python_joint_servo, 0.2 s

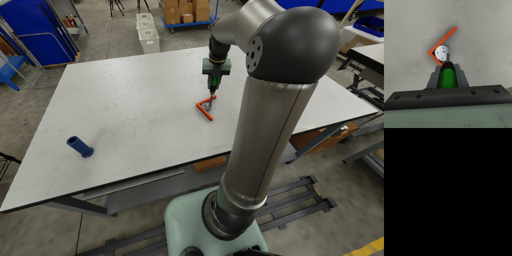R joints 22 14 11 97 -3 68 7, 510 -102 145, 3 0 -100, -30 -96 -1, 27. Torso joints 307. Base. Camera 4 131 550, 58 -15 -80, -25 -97 0
arm.servo_j([0.377, 0.237, 0.193, 1.694, -0.047, 1.191, 0.126])
arm.gripper.move(0.027)
torso.move(0.307)
base.move(0.000, 0.000, 0.000)

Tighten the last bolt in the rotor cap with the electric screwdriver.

arm.servo_j([0.375, 0.242, 0.193, 1.696, -0.050, 1.189, 0.129])
arm.gripper.move(0.000)
